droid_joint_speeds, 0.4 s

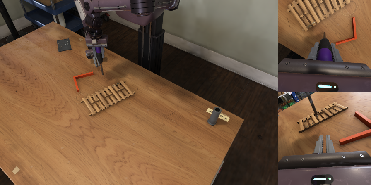R joints 14 70 -87 111 24 15 -131, 326 -122 60, 54 77 -35, 76 -62 -20, 7. L joints 109 11 -108 108 -71 13 43, 385 -14 230, 0 0 -100, 60 -80 0, 31. Torso joints 769. Base. Camera 994 727 964, -53 -40 -75, -61 79 1

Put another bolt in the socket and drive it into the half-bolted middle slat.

[-0.02, 0.49, 0.14, 0.16, -0.30, -0.07, 1.36, 0.92, 0.00, 0.26, -0.20, -0.07, 0.10, -0.03, -0.56, 1.00, 0.004, 0.000, 0.000, 0.000]
